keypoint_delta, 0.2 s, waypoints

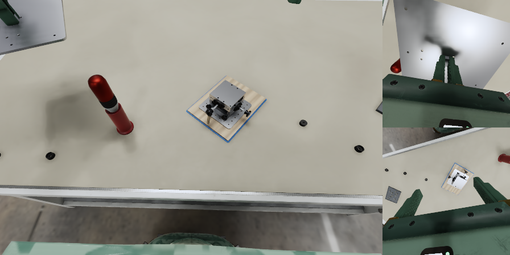R 150 66 179, 0 100 0, -100 0 3, 110. L -349 183 357, -1 100 1, -39 -1 92, 7. Base. Camera 445, 0 86 51, 100 0 0

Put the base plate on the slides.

R500501501 L582482453508500496492499506 B500500500
